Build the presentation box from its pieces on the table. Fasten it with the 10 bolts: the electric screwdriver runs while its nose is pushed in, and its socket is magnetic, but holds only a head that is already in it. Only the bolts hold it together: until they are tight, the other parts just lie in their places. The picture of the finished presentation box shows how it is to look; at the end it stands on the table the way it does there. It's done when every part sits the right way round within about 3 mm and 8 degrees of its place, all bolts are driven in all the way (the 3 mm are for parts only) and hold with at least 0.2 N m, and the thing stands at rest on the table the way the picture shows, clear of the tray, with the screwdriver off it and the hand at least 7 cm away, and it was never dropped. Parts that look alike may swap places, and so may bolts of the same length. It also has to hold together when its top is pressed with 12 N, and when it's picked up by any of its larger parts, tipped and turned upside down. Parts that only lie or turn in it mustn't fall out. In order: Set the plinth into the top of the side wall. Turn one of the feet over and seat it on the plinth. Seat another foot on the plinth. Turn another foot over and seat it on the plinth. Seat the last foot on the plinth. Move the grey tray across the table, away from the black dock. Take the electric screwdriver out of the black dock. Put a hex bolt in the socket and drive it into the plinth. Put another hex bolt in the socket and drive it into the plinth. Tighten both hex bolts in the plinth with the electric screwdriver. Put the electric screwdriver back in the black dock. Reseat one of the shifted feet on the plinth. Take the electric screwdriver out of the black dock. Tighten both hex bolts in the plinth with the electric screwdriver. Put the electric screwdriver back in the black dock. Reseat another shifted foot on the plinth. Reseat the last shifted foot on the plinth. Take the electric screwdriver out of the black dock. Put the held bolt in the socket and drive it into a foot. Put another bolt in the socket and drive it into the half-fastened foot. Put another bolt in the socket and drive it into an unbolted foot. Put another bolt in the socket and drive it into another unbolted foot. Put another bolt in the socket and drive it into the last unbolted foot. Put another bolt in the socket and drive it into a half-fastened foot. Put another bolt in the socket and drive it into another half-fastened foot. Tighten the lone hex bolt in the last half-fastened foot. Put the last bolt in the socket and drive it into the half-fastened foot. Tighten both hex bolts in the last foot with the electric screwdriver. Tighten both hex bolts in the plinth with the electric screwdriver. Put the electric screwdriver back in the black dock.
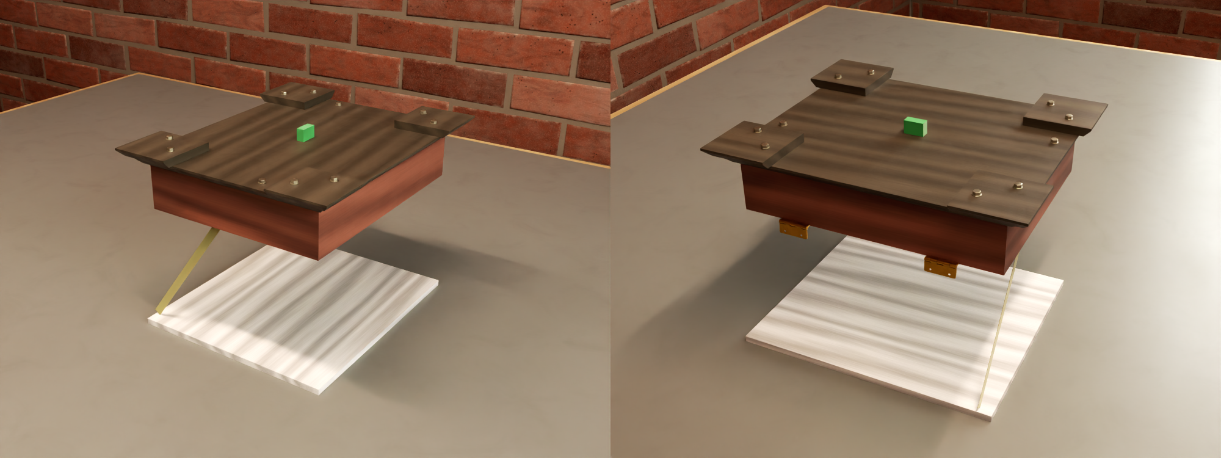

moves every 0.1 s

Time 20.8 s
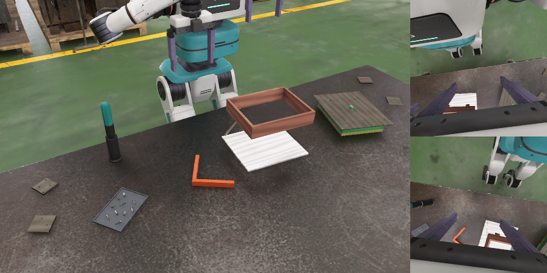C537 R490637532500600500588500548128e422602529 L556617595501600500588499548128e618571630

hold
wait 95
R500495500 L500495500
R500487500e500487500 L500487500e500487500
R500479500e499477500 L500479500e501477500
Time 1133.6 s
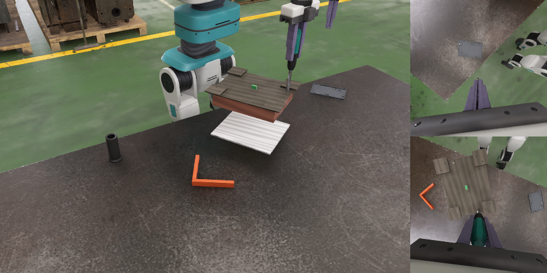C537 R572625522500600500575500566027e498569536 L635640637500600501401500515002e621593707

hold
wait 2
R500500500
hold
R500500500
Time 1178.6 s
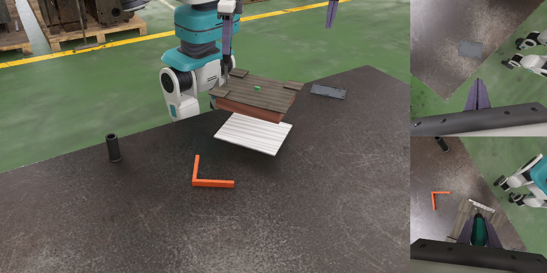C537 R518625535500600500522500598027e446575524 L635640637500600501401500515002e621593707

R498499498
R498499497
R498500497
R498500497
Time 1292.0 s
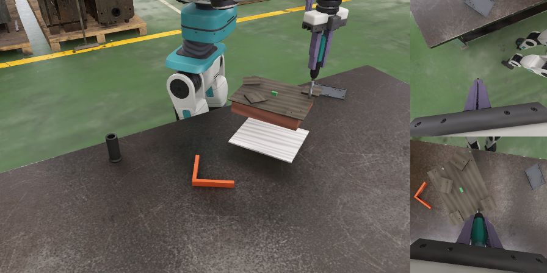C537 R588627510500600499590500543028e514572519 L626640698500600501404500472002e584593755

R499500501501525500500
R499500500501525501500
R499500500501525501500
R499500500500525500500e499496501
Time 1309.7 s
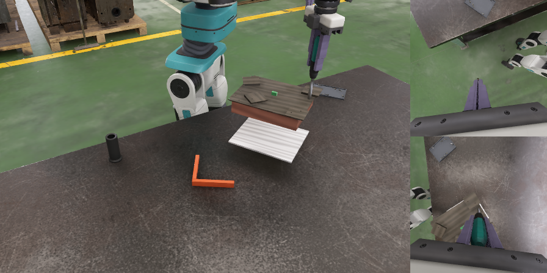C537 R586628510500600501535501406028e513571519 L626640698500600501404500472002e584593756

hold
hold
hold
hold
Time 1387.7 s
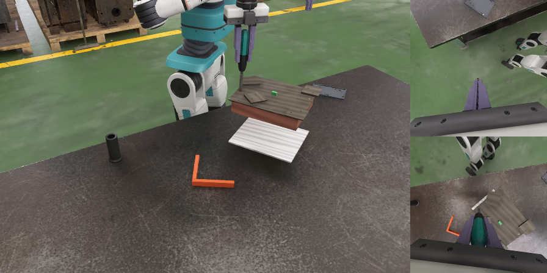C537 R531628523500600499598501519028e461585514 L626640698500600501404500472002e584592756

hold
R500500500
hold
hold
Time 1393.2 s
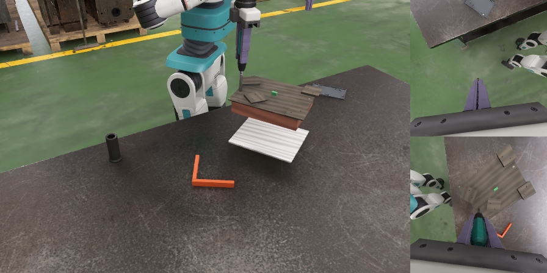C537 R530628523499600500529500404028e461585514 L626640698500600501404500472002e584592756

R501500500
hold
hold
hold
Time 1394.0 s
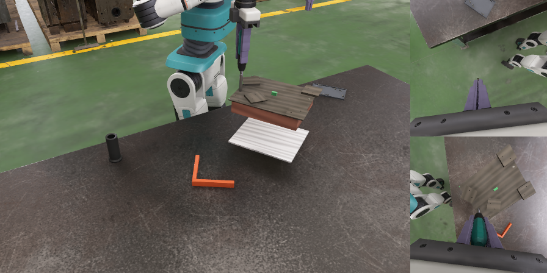C537 R530628523499600500529500404028e460585514 L626640698500600501404500472002e584592756

R500501501
hold
R500502501501500499500
hold
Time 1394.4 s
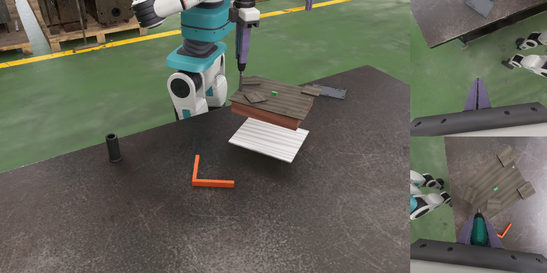C537 R530628523500600500529500404028e459584515 L626640698500600501404500472002e584592756

hold
hold
hold
hold
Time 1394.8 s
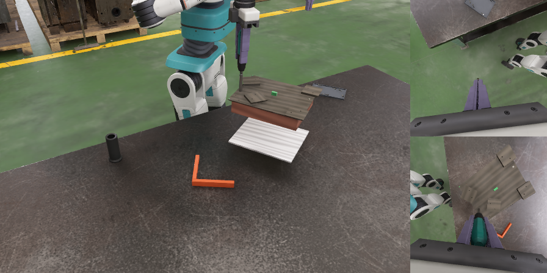C537 R530628523500600499529500404028e459584515 L626640698500600501404500472002e584592756

hold
hold
hold
hold
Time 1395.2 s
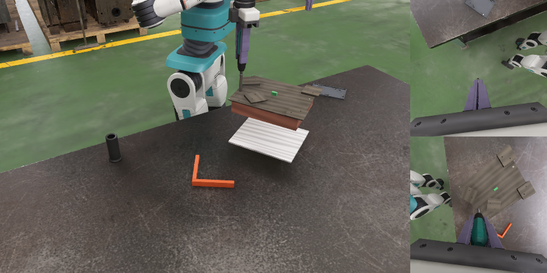C537 R530628523500600499529500404028e459584515 L626640698500600501404500472002e584592756

R500501500501508500500
R500501501501527500500
R500502501501542500500
R500502501500548499500
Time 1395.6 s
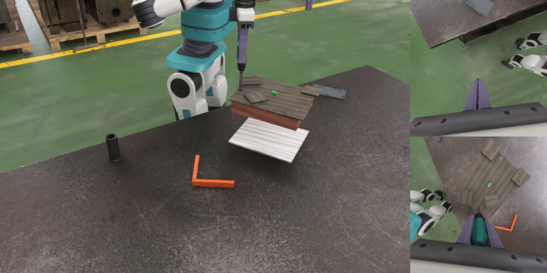C537 R529628523500600500493500400028e459585515 L626640698500600501404500472002e584592756

R500502501500548500500
R501501501500547500500
R501501501500545500500
R501501501500543500500
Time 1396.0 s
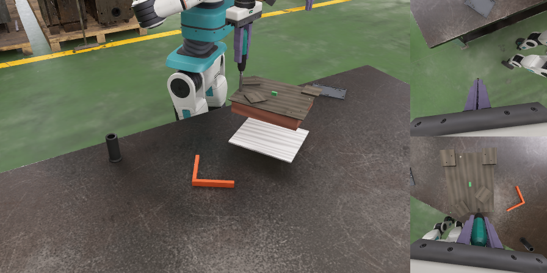C537 R530628524500600501430500429028e460585515 L626640698500600501404500472002e584592756

R501501500500541500500
R501501500500538500500
R501501500499535500500
R501501500499531500500
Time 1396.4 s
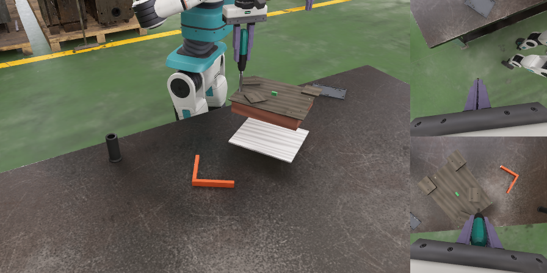C537 R530628525500600500402500480028e460585514 L626640698500600501404500472002e584592756

R501501499500528500500
R501501499500524500500
R501501500500520500500
R501501500499516500500
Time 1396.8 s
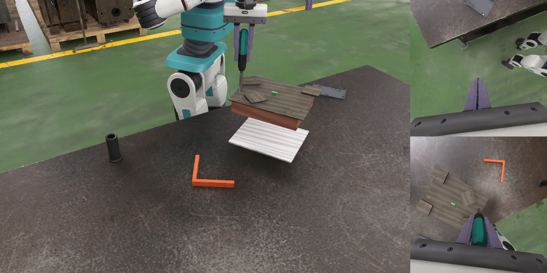C537 R531628525501600501401500517028e460585514 L626640698500600501404500472002e584592756

R500501500500512500500
R500501499500508500500
R500501500500505500500
hold
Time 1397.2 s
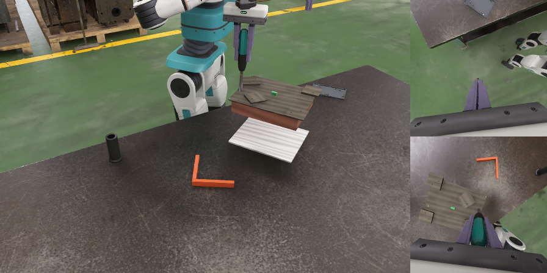C537 R531628525501600500405500531028e461585514 L626640698500600501404500472002e584592756

hold
hold
hold
hold
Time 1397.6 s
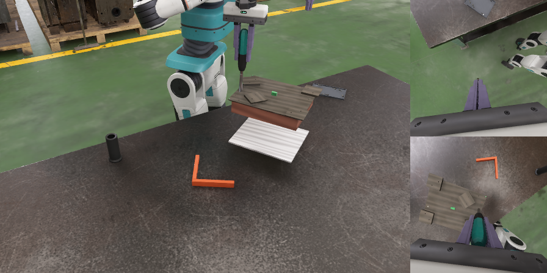C537 R531628525501600500405501531028e461585514 L626640698500600501404500472002e584592756

hold
R500500500
hold
hold
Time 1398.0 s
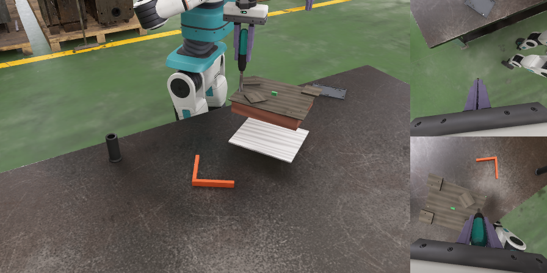C537 R531628525500600500405500531028e461585514 L626640698500600501404500472002e584592756

hold
hold
hold
hold
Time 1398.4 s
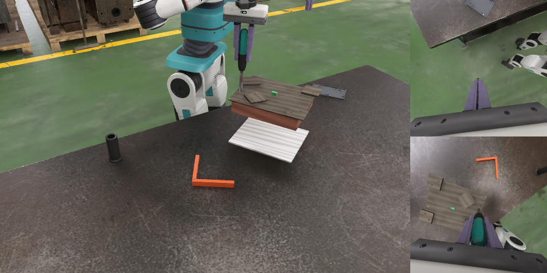C537 R531628525501600500405500531028e461585514 L626640698500600501404500472002e584592756

hold
hold
hold
hold
hold
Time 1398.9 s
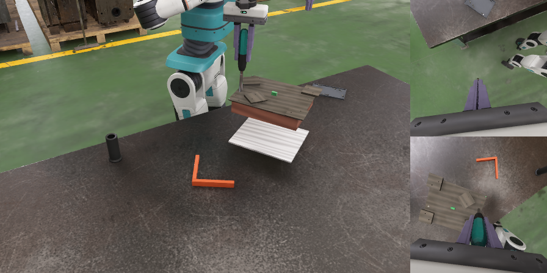C537 R531628525501600500405500531028e461585514 L626640698500600501404500472002e584592756

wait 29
R500501500
hold
hold
hold
hold
hold
hold
hold
hold
hold
hold
R500502500
hold
hold
hold
hold
hold
hold
hold
hold
R501502500500509500500
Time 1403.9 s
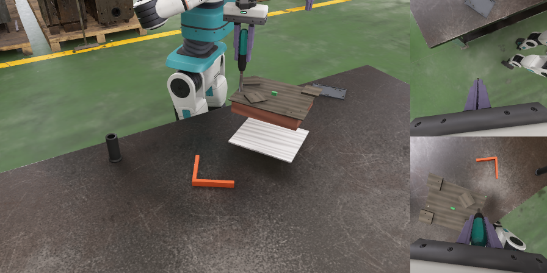C537 R531628525501600500405501533028e461585514 L626640698500600501404500472002e584592756

R501502500500525500500
R501501499500534500500
R501501499500533500500
R501501499501526500500
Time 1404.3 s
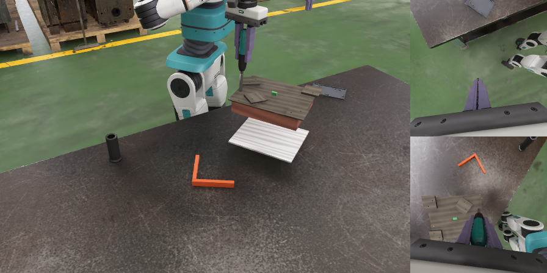C537 R531628525501600500430501571028e461585514 L626640698500600501404500472002e584592756

R500501500500518500500
R500501501500511500500
hold
hold
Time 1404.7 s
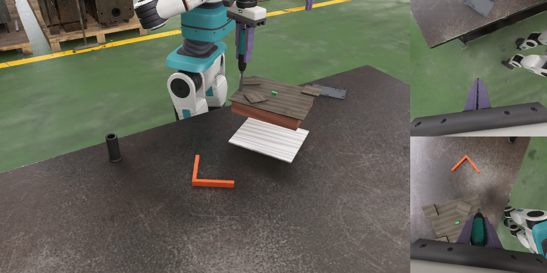C537 R531628525501600499440501580028e461585514 L626640698500600501404500472002e584592756

hold
hold
hold
hold
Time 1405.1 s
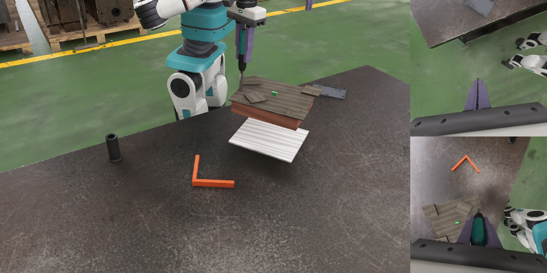C537 R531628525501600499440501580028e461585514 L626640698500600501404500472002e584592756

R500500500
hold
hold
hold
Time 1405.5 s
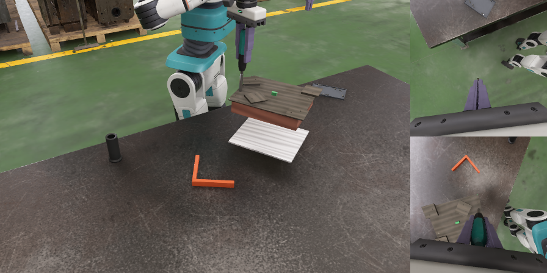C537 R531628525501600500440501580028e461585514 L626640698500600501404500472002e584592756

hold
hold
hold
hold
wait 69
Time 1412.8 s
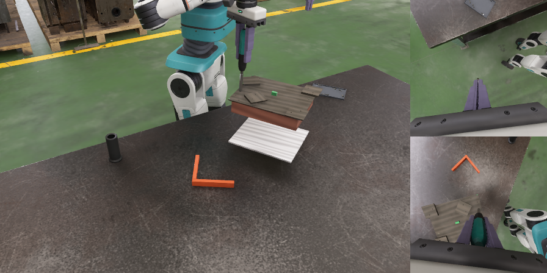C537 R531628525501600500440501580028e461585514 L626640698500600501404500472002e584592756

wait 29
R500501500
R500502500
hold
R500502500
hold
hold
hold
hold
hold
hold
hold
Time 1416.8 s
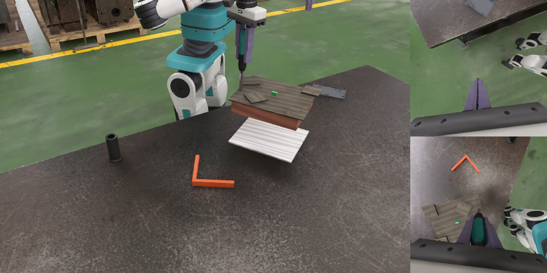C537 R531628525501600500440501580028e461585514 L626640698500600501404500472002e584592756

R500502500500499501500
R500502500500482500500
R499502500500461500500
R498501500500451500500
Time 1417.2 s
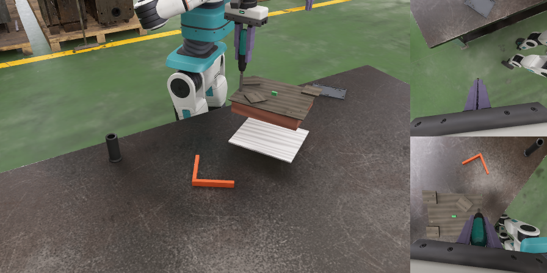C537 R531628525500600500414500551028e461586514 L626640698500600501404500472002e584592756

R499501500500448500500
R499502500500447500500
R499502500500448500500
R499502499500448499500
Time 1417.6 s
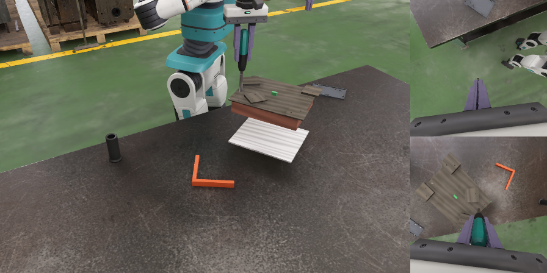C537 R530628525500600500403500475028e461586514 L626640698500600501404500472002e584592756

R499501499500447499500
R500501499500447499500
R500502499500448499500
R501502498500448499500
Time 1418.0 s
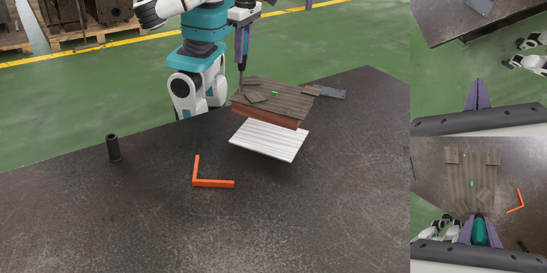C537 R530628524499600500450500413028e460586514 L626640698500600501404500472002e584592756

R501501498500448499500
R501502498500448499500
R501502498500447499500
R502501498501447499500
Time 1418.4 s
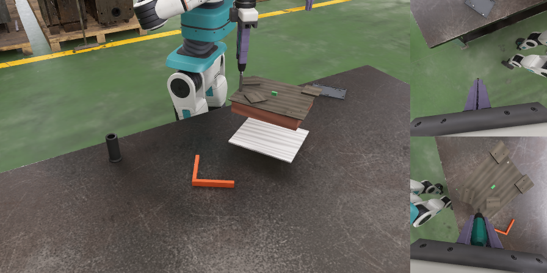C537 R530628523499600500527500404028e461586514 L626640698500600501404500472002e584592756

R502502498501448499500
R502502499501448499500
R502501499501448499500
R503502500501448499500
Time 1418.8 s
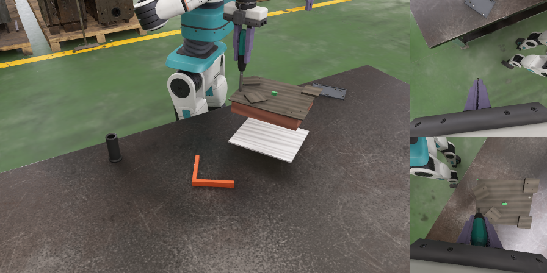C537 R531628522499600500587501451028e461586514 L626640698500600501404500472002e584592756

R502502501501448499500
R502502501501447499500
R502502501501449500500
R502502501501465500500
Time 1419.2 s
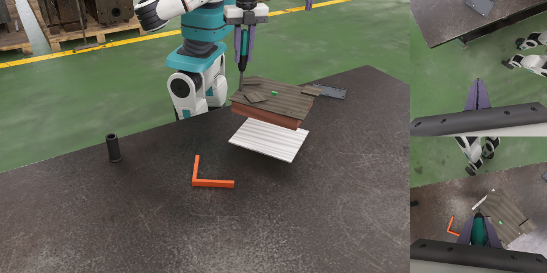C537 R531628523500600499597500524028e461587514 L626640698500600501404500472002e584592756

R501502501501486500500
hold
hold
hold
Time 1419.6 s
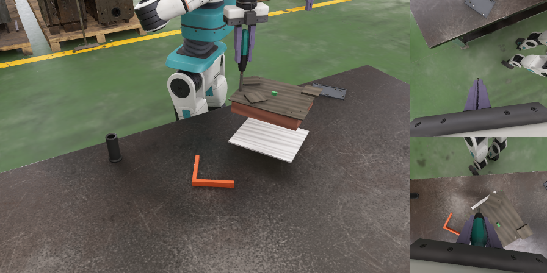C537 R531628523500600499596500529028e461587514 L626640698500600501404500472002e584592756

hold
R501501500e498496500
R501500500
hold
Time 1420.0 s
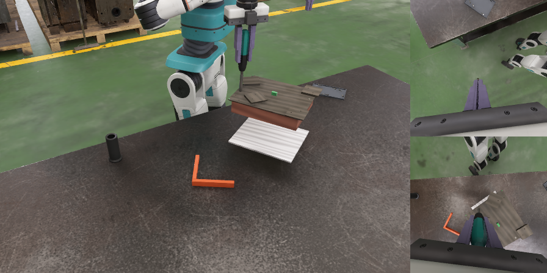C537 R532628523500600499596501529028e461586514 L626640698500600501404500472002e584592756

hold
hold
hold
hold
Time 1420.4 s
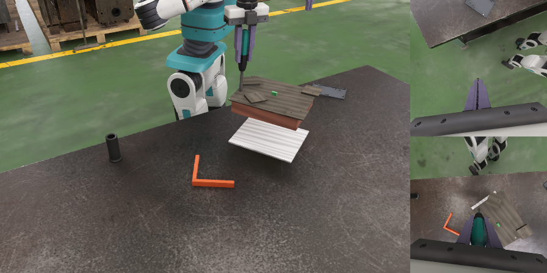C537 R532628523500600499596501529028e461586514 L626640698500600501404500472002e584592756

hold
hold
hold
hold
